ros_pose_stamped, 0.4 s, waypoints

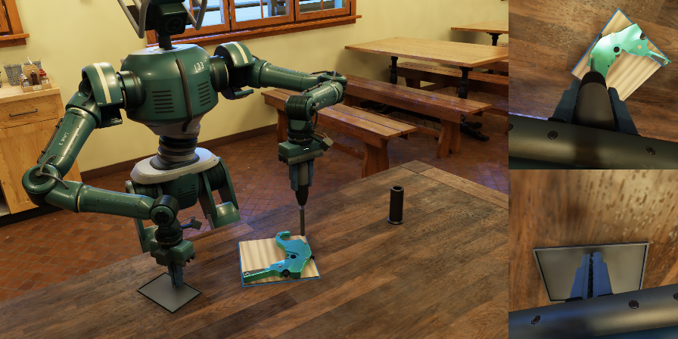R 408 -186 20, 0 0 -100, 87 49 0, 3. L 467 175 217, -1 -1 -100, 0 -100 1, 36. Base. Camera 1383 -445 740, -81 43 -39, 49 87 -7
right_pose: {position: {x: 0.4078, y: -0.1856, z: 0.0203}, orientation: {x: -0.507, y: -0.862, z: -0.001, w: 0.002}}
right_gripper: {position: 0.0025}
left_pose: {position: {x: 0.4674, y: 0.1745, z: 0.2167}, orientation: {x: 1.000, y: 0.001, z: -0.005, w: 0.007}}
left_gripper: {position: 0.0355}
base: {forward: 0.0000, left: 0.0000, turn_left: 0.000}

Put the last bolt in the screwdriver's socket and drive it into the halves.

right_pose: {position: {x: 0.4102, y: -0.1693, z: 0.0607}, orientation: {x: -0.396, y: -0.917, z: -0.053, w: 0.000}}
right_gripper: {position: 0.0000}
left_pose: {position: {x: 0.4633, y: 0.1299, z: 0.2494}, orientation: {x: 0.993, y: 0.001, z: -0.050, w: 0.106}}
left_gripper: {position: 0.0004}
